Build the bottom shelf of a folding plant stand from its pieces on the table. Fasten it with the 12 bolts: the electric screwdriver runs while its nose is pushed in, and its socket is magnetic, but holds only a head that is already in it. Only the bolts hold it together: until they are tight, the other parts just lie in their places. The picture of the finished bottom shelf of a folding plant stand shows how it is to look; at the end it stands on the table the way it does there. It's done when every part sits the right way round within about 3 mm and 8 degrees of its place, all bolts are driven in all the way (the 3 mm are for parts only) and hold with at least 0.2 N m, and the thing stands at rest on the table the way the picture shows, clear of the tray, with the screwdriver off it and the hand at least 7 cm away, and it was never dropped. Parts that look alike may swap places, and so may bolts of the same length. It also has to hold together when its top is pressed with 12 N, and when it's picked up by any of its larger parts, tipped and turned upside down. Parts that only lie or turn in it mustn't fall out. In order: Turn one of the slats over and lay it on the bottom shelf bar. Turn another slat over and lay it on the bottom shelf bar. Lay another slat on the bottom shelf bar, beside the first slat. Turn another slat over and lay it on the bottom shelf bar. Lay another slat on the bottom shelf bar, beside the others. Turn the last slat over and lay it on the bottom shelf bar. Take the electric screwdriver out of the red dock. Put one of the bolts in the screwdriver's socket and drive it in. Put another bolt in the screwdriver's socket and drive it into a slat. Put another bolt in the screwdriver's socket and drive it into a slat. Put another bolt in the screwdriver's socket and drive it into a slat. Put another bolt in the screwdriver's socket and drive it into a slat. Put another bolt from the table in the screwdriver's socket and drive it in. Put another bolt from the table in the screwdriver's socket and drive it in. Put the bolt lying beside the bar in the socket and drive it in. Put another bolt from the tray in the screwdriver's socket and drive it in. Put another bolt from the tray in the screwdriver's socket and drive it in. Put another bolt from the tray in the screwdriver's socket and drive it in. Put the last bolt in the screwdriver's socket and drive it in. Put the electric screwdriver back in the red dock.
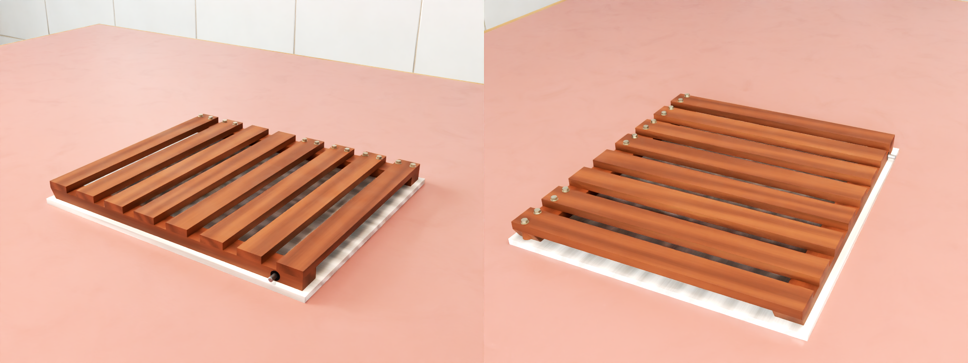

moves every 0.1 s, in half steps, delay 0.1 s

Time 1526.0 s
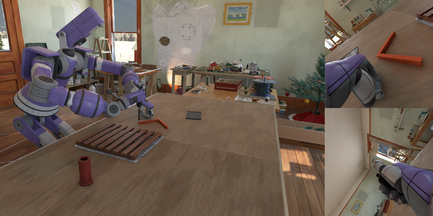C516 R472558538510467594598489486000t567595579i521534577m505529563r489528559e379553477 L477621584503600499403503522000t517459606i519448608m507456564r490458556e435558663

L502498504500518500500m500499499
L504500506500526500500
L506500506500532500500
L506498506500536500500
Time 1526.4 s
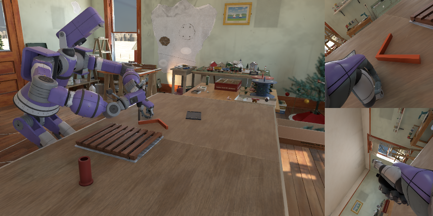C516 R472558538510467594598489486000t567595579i521534577m505529563r489528559e379553477 L478620584503600498406503534000t517459606i519448608m507455563r490457556e434557665

L506498506500538500500
L504500506500536500500e497480516
L504500506500536500500
L504498504500536500500
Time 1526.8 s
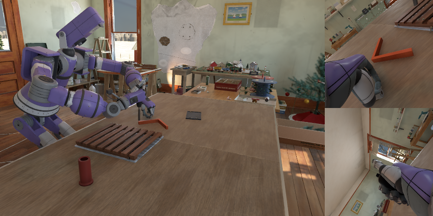C516 R472558538510467594598489486000t567595579i521534577m505529563r489528559e379553477 L479620585503600498417503556000t517459606i519448608m507455563r490457556e433554670

L506502506500536502500
L506500506500536502500
L506500506500536500500
L506498506500536500500
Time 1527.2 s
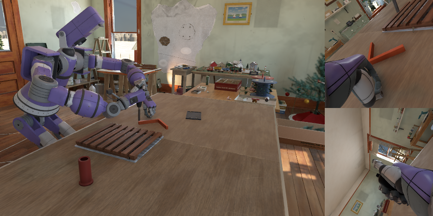C516 R472558538510467594598489486000t567595579i521534577m505529563r489528559e379553477 L480620587502600498437503578000t517459606i519448608m507455563r490457556e433550671

L506498506500536500500
L506500504500536500500
L504500504500536500500e503512492
L504500506500538500500
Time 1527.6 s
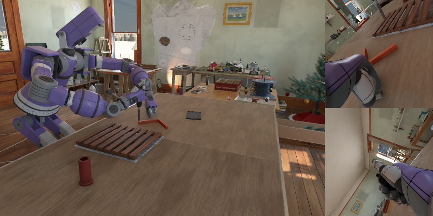C516 R472558538510467594598489486000t567595579i521534577m505529563r489528559e379552477 L481620588501600497460503591000t517459606i519448608m507455563r490457556e433550671

L504500506500538500500
L504500504500536500500
L504500504498532500500
L502502502498522500500
